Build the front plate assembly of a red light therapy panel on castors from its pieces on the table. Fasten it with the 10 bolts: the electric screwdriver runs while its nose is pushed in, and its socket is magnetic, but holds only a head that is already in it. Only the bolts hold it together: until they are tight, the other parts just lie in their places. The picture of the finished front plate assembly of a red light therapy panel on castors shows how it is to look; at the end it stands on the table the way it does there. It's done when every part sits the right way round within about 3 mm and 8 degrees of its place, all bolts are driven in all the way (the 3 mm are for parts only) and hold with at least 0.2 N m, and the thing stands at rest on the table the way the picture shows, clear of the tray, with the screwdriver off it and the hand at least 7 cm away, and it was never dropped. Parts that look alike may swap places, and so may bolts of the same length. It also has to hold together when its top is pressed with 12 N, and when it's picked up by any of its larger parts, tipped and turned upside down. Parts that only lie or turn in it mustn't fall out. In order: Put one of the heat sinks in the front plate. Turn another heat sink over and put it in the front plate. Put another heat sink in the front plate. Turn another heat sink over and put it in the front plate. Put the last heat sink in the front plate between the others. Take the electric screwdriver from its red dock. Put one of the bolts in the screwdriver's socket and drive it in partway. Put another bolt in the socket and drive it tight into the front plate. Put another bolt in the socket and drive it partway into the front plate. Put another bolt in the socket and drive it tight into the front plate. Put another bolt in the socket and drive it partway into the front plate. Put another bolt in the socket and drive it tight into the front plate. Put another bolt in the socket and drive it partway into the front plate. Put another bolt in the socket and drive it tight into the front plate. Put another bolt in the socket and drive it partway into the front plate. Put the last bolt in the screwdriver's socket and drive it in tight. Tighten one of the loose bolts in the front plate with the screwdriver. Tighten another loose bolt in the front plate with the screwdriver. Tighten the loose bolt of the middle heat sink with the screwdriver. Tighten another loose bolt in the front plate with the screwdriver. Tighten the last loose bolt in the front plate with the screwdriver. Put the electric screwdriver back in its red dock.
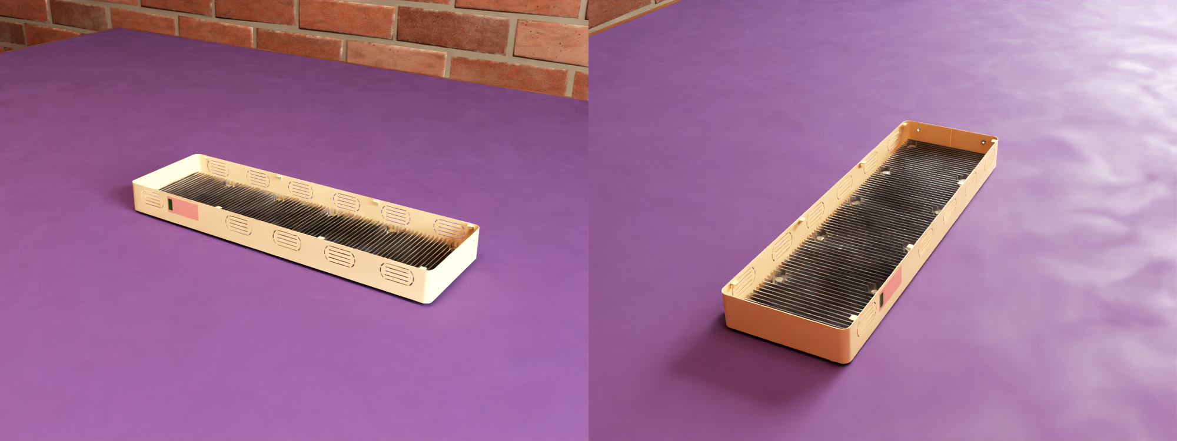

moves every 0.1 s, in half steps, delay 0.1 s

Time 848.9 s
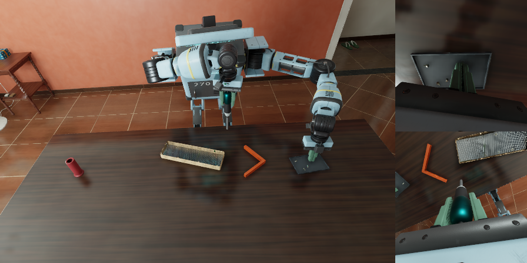C544 R521650445500600499403500526034e448614464 L618720419499600491599500489002e640649496

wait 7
L500500500
L500494500
R498500499 L497486500502500501500
L485476504504494505500
R498502499 L469474510506488512500
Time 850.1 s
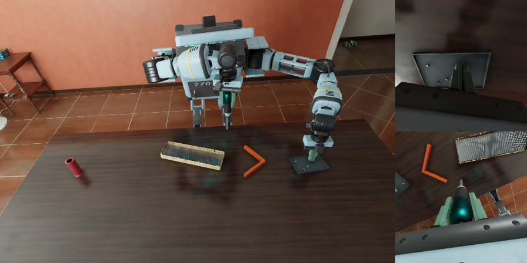C544 R521650445500600499403500526034e448614464 L618719419499600492599500489002e640649496

R500504500 L448476515511478520500
R499504502 L429480521516470526500
R499504502 L409486524519462533500e494498491
R499504502 L395490527522458538500
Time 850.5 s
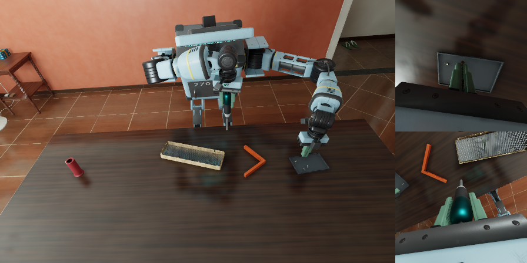C544 R521651445500600499403500526034e448614464 L607713422486599498599514506002e639648495

R500504500 L392490529527458538500
R498506499499502502500 L392492531529458538500
R498504499 L393490530533460536500
R499502502500500500500 L396490529536462535500e491514489
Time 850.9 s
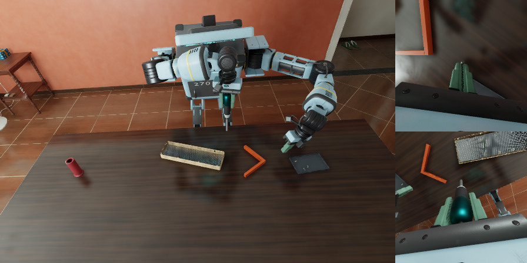C544 R521653445500600499404500527034e447614463 L584711429458591508584535541002e638650494

R500504503 L397490528539462535500
R502504501 L398490526540464533500
R500504500 L398490526544468531500
R500504500 L398488523547472531500e479524478
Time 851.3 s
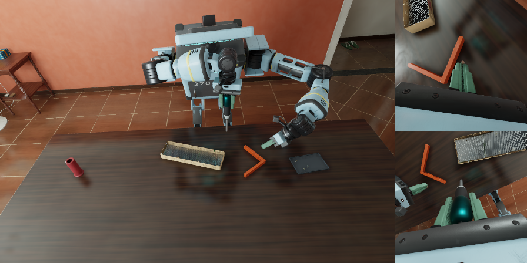C544 R521654445500600499404500527034e447615463 L561709435434573517558536573002e636654491

R500504500 L397486525550474530500
R500502500 L399486524548476526500
R500504500 L407488525543480523500
R500504500 L418488525535484520500
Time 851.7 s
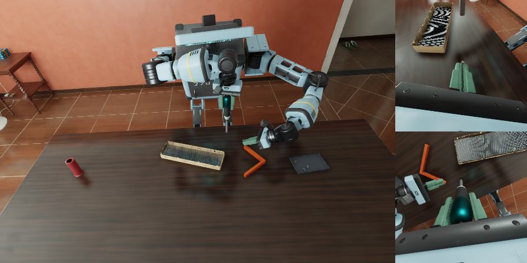C544 R521655445500600499404500527034e447615463 L538706440416549524536515592002e630660486

R500502500 L436492518522490513500e484516488
R500500500 L452496513511494508500
R500500500 L471498506
R500500500 L482498504
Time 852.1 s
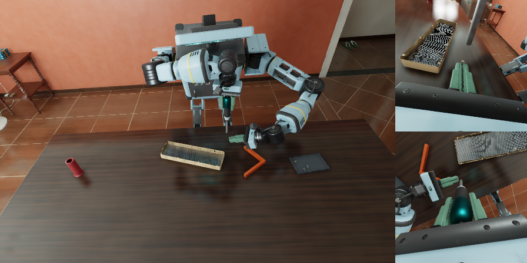C544 R521656445500600499404500527034e447616463 L524704444410535525527500596002e626665483

R500500500 L492498501500500500500
hold
hold
hold
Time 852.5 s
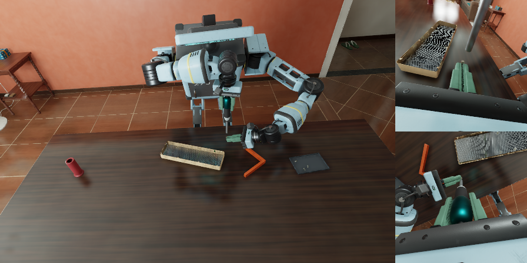C544 R521656445500600499404500527034e447616463 L521704445410535525526500596002e625665482

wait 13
R498504499500510500500
R498514496500526500500
R498522496500536500500
R498524499500540500500
